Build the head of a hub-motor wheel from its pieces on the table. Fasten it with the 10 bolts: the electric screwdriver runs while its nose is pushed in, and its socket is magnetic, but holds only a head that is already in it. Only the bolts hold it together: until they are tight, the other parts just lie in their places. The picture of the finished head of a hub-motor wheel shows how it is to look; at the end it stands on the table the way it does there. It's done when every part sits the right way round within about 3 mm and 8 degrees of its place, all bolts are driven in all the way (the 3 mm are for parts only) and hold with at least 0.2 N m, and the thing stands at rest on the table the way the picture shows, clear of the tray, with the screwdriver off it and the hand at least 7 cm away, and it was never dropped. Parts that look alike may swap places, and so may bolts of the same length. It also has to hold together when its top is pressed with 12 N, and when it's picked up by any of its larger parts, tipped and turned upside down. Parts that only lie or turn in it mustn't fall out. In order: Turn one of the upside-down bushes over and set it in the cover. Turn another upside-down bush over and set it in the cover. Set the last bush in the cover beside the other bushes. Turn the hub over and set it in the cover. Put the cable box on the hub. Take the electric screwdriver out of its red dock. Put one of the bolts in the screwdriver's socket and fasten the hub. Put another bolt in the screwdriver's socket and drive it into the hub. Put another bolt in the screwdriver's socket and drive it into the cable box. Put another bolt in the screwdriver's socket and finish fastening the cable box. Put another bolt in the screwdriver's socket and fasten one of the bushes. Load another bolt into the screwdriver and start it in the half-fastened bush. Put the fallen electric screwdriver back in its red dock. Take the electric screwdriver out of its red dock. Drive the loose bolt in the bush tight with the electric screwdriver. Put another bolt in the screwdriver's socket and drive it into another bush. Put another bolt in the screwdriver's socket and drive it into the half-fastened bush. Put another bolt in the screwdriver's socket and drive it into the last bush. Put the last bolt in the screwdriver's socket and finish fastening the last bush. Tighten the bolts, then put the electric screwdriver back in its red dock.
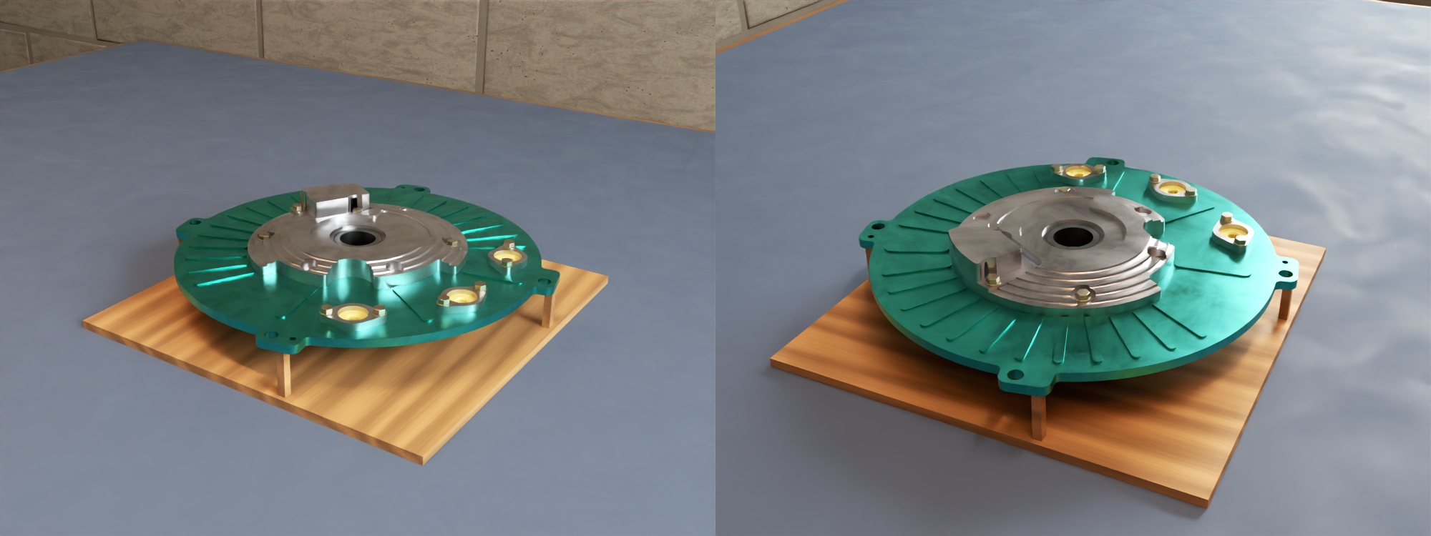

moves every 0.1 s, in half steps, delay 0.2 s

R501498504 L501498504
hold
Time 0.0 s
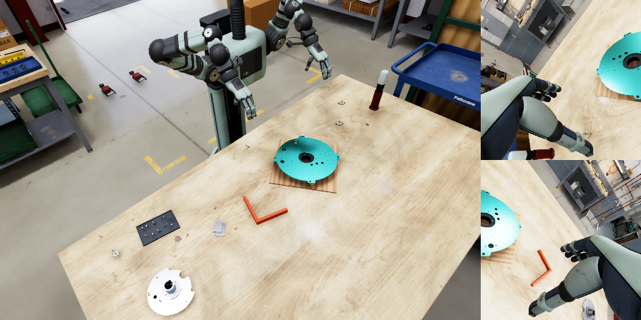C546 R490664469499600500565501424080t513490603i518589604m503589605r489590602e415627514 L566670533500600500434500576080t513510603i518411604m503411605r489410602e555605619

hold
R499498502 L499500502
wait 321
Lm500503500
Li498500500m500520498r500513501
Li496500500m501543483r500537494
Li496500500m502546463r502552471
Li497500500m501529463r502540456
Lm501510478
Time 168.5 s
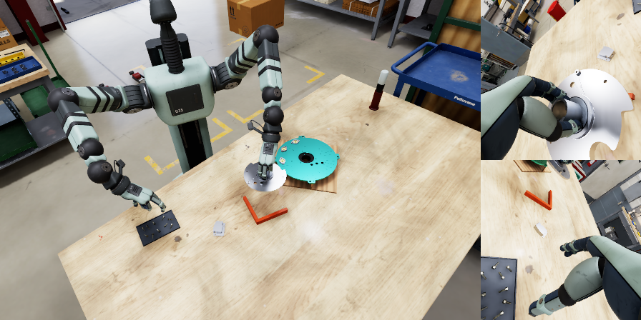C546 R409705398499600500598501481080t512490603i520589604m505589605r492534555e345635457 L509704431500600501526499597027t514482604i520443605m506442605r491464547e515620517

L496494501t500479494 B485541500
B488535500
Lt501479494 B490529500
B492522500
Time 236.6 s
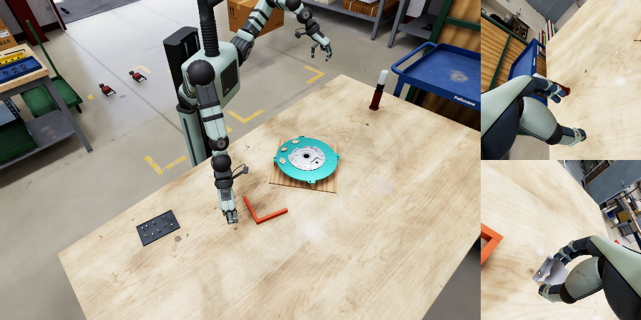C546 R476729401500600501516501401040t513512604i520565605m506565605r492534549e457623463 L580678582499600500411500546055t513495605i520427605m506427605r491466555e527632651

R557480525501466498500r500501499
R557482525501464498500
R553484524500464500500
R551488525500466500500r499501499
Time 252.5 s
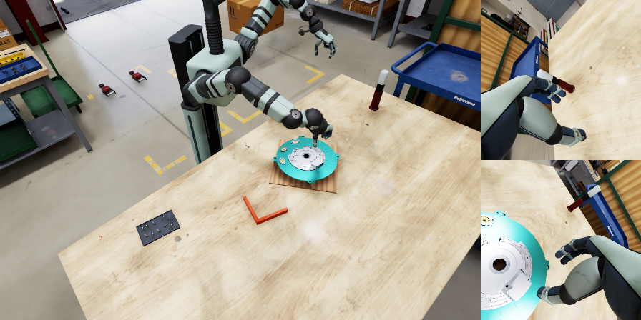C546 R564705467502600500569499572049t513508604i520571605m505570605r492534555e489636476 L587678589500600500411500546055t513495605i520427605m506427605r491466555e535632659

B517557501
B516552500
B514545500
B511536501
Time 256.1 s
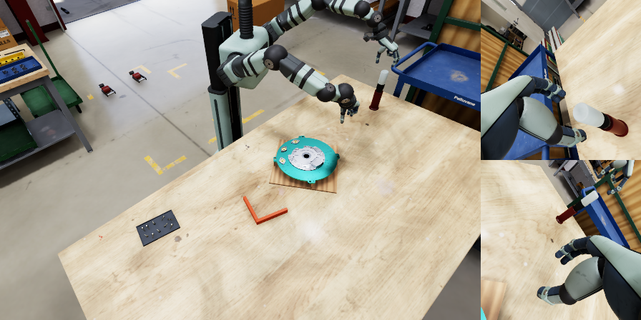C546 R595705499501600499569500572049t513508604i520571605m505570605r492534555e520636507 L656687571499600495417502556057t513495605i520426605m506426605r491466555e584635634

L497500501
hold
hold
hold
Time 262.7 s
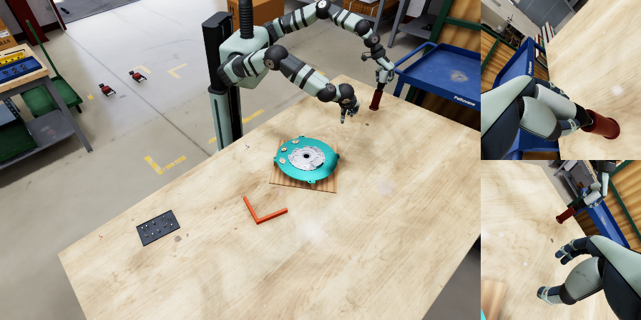C546 R596705499501600499569500572049t513508604i520571605m505570605r492534555e520636507 L657706570498600494417502556027t513480604i520441605m506440605r491464548e590644637

L501430498501500498500
L503430499
L499432502
L497436503
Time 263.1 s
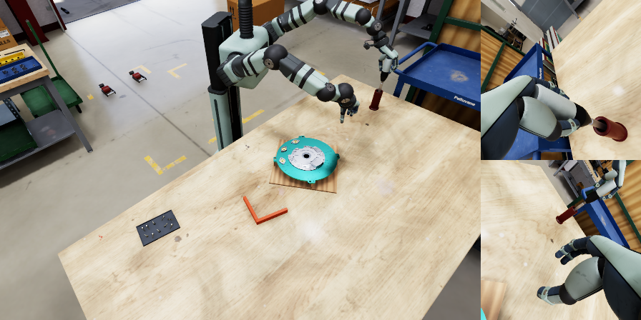C546 R595705499501600499569500572049t513508604i520571605m505570605r492534555e520636507 L657692570499600494417502556027t513480604i520441605m506440605r491464547e586637635

L497444503
L497462501
L499476502
hold
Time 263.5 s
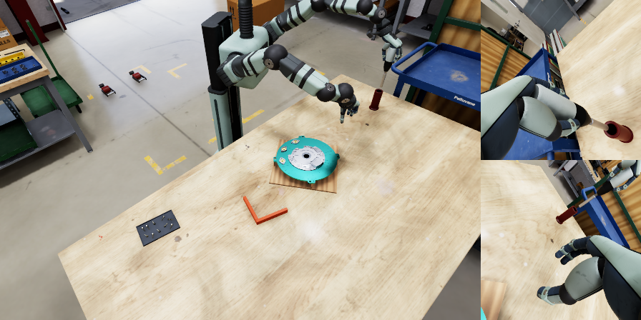C546 R595705499501600499569500572049t513508604i520571605m505570605r492534555e520636507 L657679570499600494417503556027t513480604i520441605m506440605r491464547e583633631

hold
hold
L495496503
hold
hold
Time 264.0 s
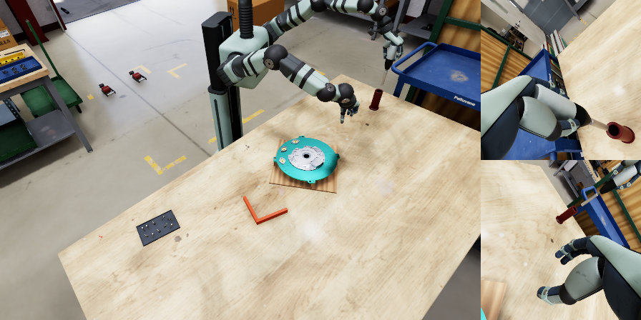C546 R595705499501600499569500572049t513508604i520571605m505570605r492534555e520636507 L657678570499600494417502556027t513480604i520441605m506440605r491464547e582632630

hold
hold
hold
hold
Lt502472490
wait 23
Lm499517493
hold
hold
hold
hold
hold
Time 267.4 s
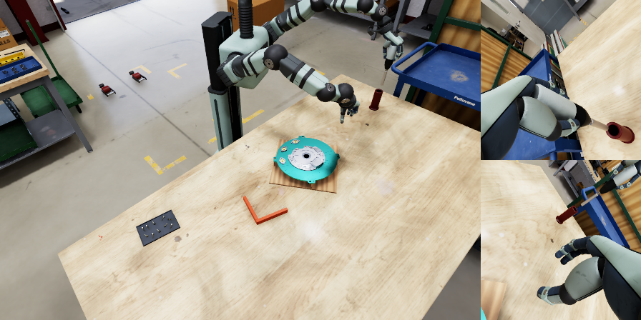C546 R595705499501600499569500572049t513508604i520571605m505570605r492534555e520636507 L657678570499600494417502556027t513480604i520441605m505441605r491464547e582632630

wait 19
Li499511497
Lt501472490
hold
hold
Lt502472490
hold
hold
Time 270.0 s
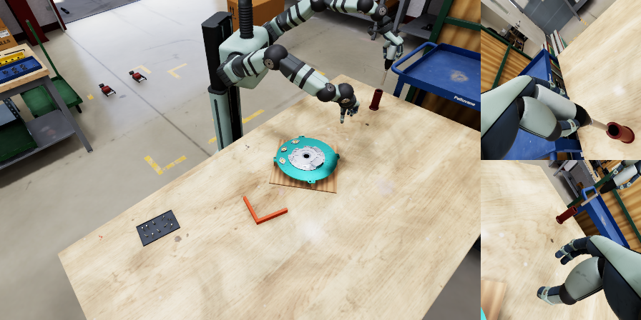C546 R595705499501600499569500572049t513508604i520571605m505570605r492534555e520636507 L657678570499600494417502556027t512480604i521441605m505441605r491464547e582632630

B498496500
B496490500
B493482500
B490476500
B487469501
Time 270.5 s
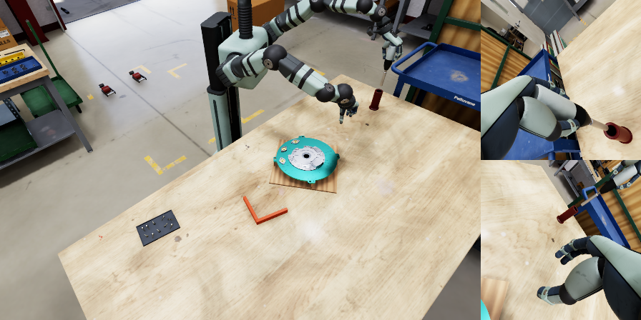C546 R593705497501600499569500572049t513508604i520571605m505570605r492534555e516636504 L654678568499600494417502556027t512480604i521441605m505441605r491464547e579632627

Lt503472490 B485463501
B483458500
B481453500
B479448501
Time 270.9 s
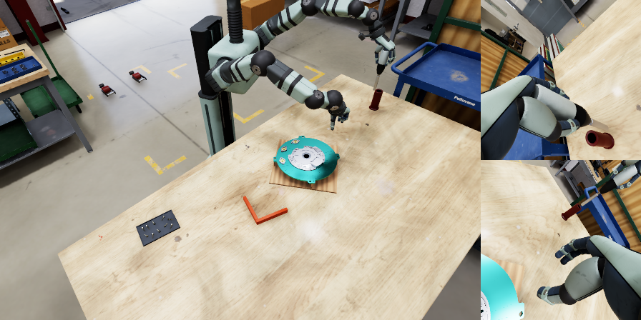C546 R581705488501600499569500572049t513508604i520571605m505570605r492534555e507635497 L643678558499600494417502556027t512480604i521441605m505441605r491464547e570632620

Li498511497 B477444501
L494496500 B475441500
B474439500
B474437501
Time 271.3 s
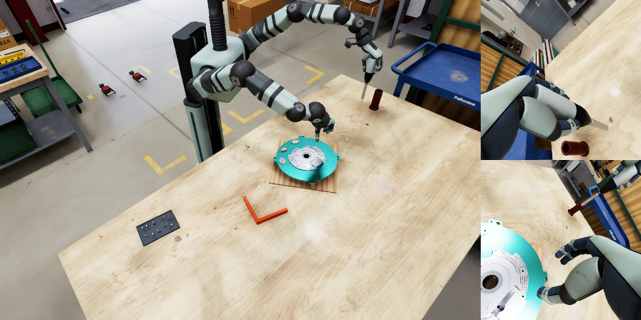C546 R562705471501600499569500572049t513508604i520571605m505570605r492534555e489636481 L624678542499600494417502556027t513480604i520441605m505441605r491464547e551632604

B474435501
B474434501
B473435500
B473436500
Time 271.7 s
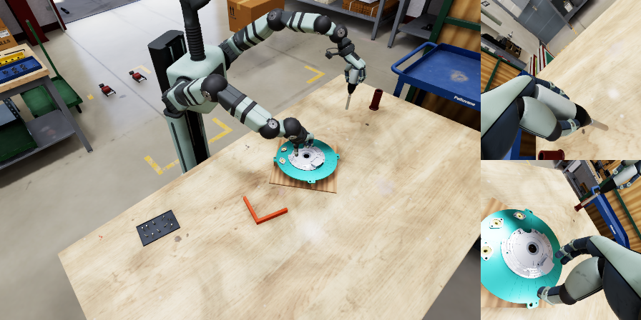C546 R539705452501600499569500573049t513508604i520571605m505570605r492534555e466636462 L601678522499600494417502556027t513480604i520441605m505441605r491464547e528632585

B474437501
B476440501
B477443500
B478447500
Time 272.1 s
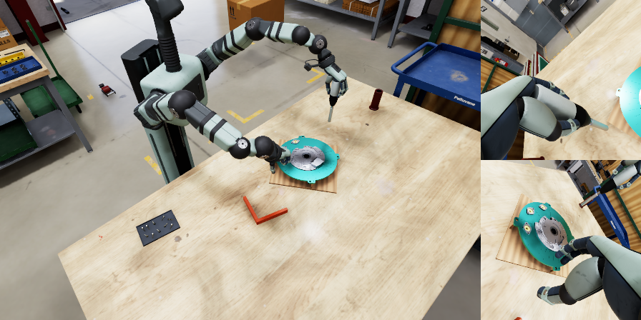C546 R513705429502600499569500573049t513508604i520571605m505570605r492534555e438636437 L574677500499600494417503555027t513480604i520441605m505441605r491464547e499632560

B480451501
B482456501
B484462501
B487468500
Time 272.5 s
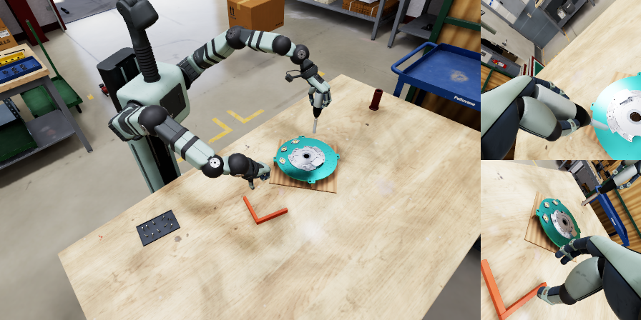C546 R497705415501600499568499573049t513508604i520571605m505570605r492534555e424636425 L558678486499600494417502555027t513480604i520441605m505441605r491464547e485632548

B489474500
B492480500
B495487500
B498494500
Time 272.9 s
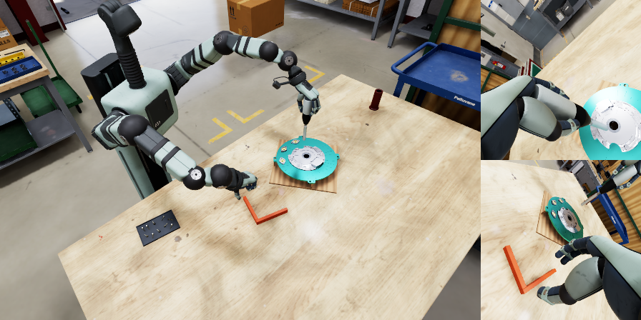C546 R486705405501600499568500573049t513508604i520571605m505570605r492534555e410636413 L547678476499600494417502555027t513480604i520441605m505441605r491464547e472633536

B499499495
Lt502472490 B500500481
B500500465
B500500451
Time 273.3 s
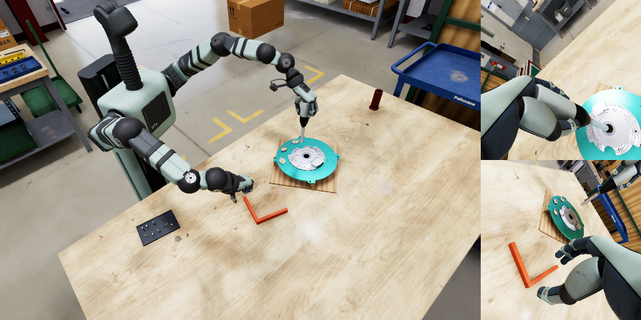C546 R483705402501600499570500571049t513508604i520571605m505570605r492534555e407636411 L546678472499600494418502557027t513480604i520441605m505441605r491464547e471633533

B500500440
B500500434
B500500434
B500500438
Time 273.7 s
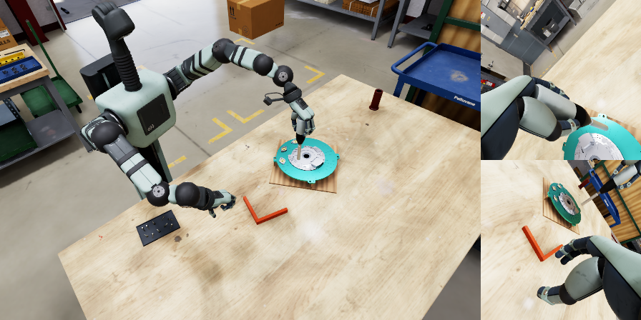C546 R465705386501600499580500560049t513508604i520571605m505570605r492534555e394636407 L537678446498600494428502569027t513480604i520441605m505441605r491464547e473632521

B500500446
B500500458
B500500474
B500500490
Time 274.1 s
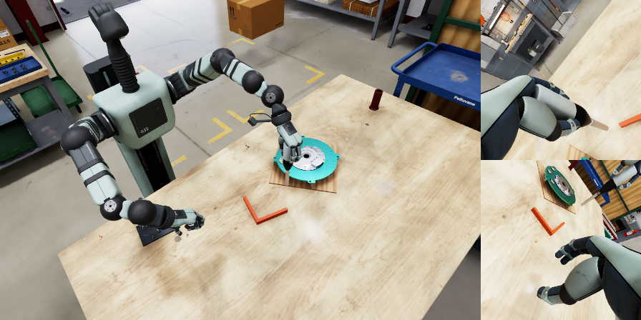C546 R441705372501600499589500545049t513508604i520571605m505570605r492534555e374636405 L523678417497600495441502581027t513480604i520441605m505441605r491464547e473632501

hold
hold
hold
hold
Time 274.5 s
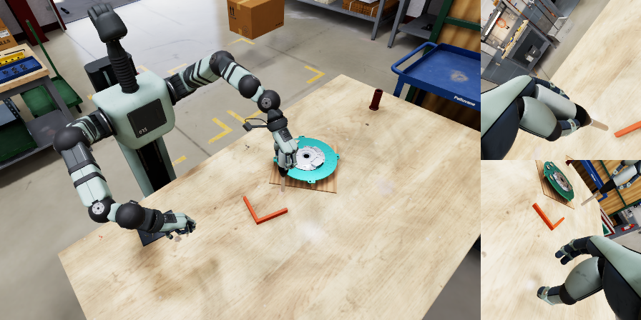C546 R437705370501600499591500542049t513508604i520571605m505570605r492534555e369636405 L520678413497600495443502582027t513480604i520441605m505441605r491464547e472632496

hold
hold
hold
hold
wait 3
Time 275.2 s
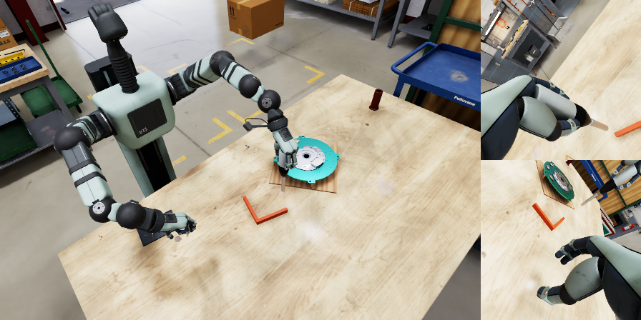C546 R437705370501600499591500542049t513508604i520571605m505570605r492534555e369636405 L520678413497600495443502582027t513480604i520441605m505441605r491464547e472632496

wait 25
Rt500499501i499502501m500498500
Rt500494501i497507501m499486494
Rt500487500i495513500m499474480
Rt500484498i495515498m500471467
Rt500487498i495511498m501482466
hold
hold
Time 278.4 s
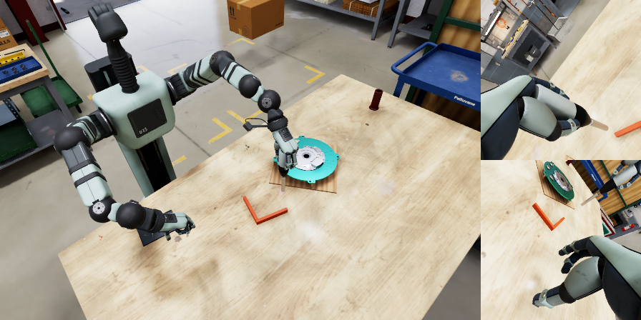C546 R437705370501600499591500542054t513497605i516584605m504544585r492534555e369636405 L520678413497600495443502582027t513480604i520441605m505441605r491464547e472632496

Rm500500497
hold
Rm500500499
hold
hold
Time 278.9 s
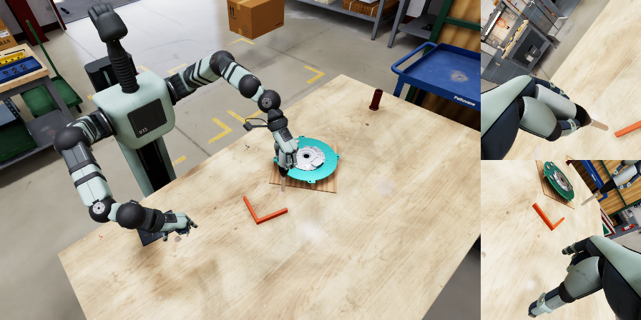C546 R437705370501600499591500542060t512489603i512588604m505537562r492534555e369636405 L520678413497600495443502582027t513480604i520441605m505441605r491464547e472632496

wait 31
Rt500501500i500499500
R494498506t500504501i500496501
R490496511t500507501i500493499
R482496522t500509499i500493494
R470498532500502500500t500510493i500491489
R462500545t500511489i500492487
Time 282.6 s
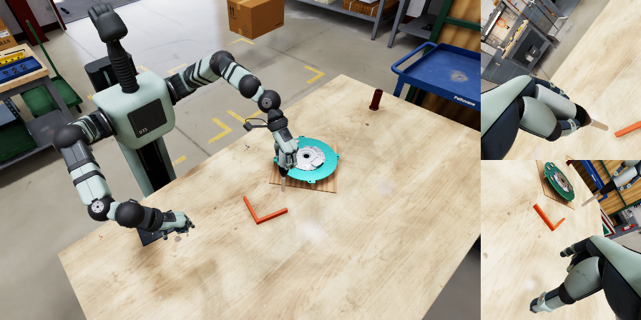C546 R435705372501600499591500542048t513496604i513578604m505537562r492534555e368633406 L520678413497600495443502582027t513480604i520441605m505441605r491464547e472632496

R457504555500502500500t500510488i500491491 Lt501472490
R450514564501504503500t501510492i501491496
R446522569501504503500t501510496i502490499
R445530571t501510499i501490500 Lt502472490
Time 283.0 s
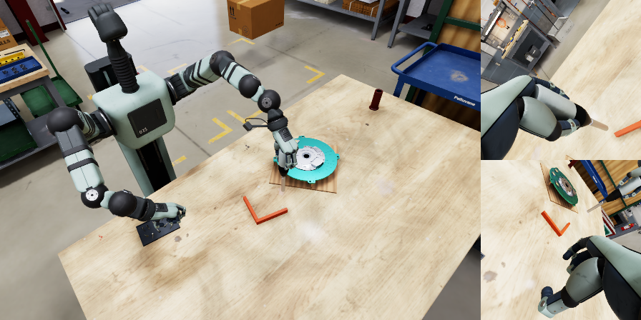C546 R427706381501600499592500540031t513508593i513568592m505537562r492534555e367625412 L520678413497600495443502582027t512480604i520441605m505441605r491464547e472632496

R446536569500502500500t501510500i501495500
R447542565502504501500t500508500i500495500
R449546561i500496500
R454550557501502503500t500499500i500498500
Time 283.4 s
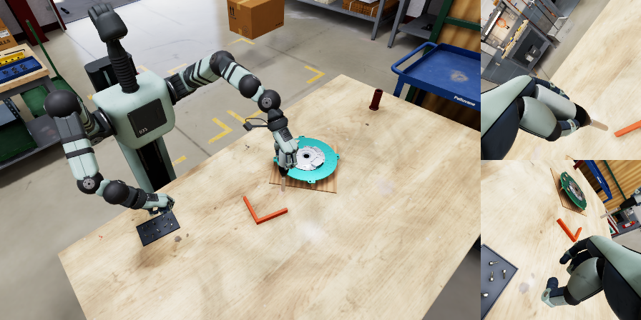C546 R415713396500600499593500538014t514520591i514558592m505537562r492534555e366617421 L520678413497600495443502582027t512480604i520441605m505441605r491464547e472632496

R460554550499502502500t500500498i501493497m500500499r500500499
R468552540500502500500t501508496i503487494m500500497r500500497
R474546529t501513494i503485492 Lt503472490
R481534519t500497502i499505503m500499500r500499500
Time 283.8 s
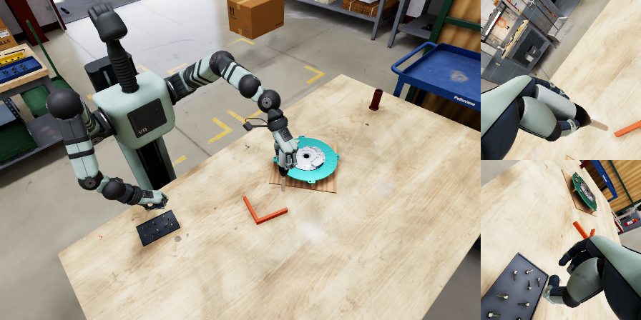C546 R405726408500600499593501536005t514525589i516549589m505537561r492534554e367617421 L520678413497600495443502582027t512480604i520441605m505441605r491464547e472633496

R487522513t500496503m500500503r500500503
R494510506
Rt500499501
hold
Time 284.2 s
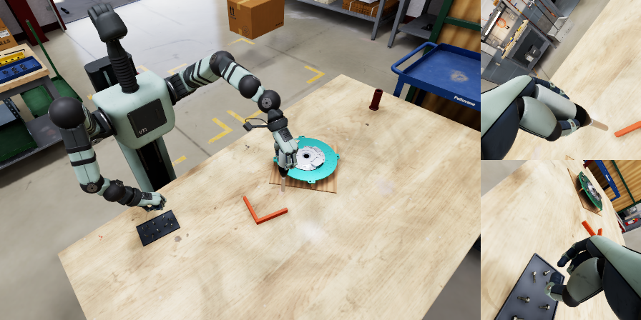C546 R403731411500600500593501536005t515526590i515552591m505536562r492534555e368620418 L520678413497600495443502582027t512480604i520441605m505441605r491464547e472633496

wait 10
R499504502
R500510500
R502522501
R503532499
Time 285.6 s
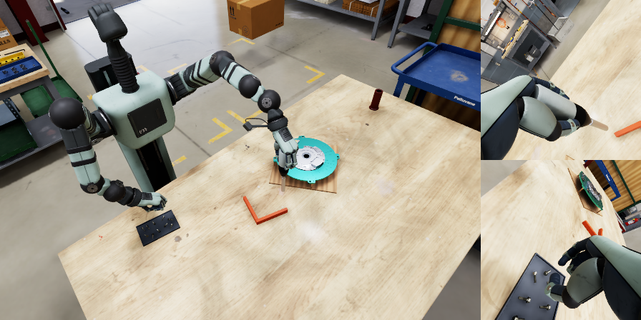C546 R403732411500600500593501536007t514525591i515554592m505537563r492534556e368621417 L520678413497600495443502582027t512480604i520441605m505441605r491464547e472633496

R503534497500502500500
R504534499
R504528501
R502518501
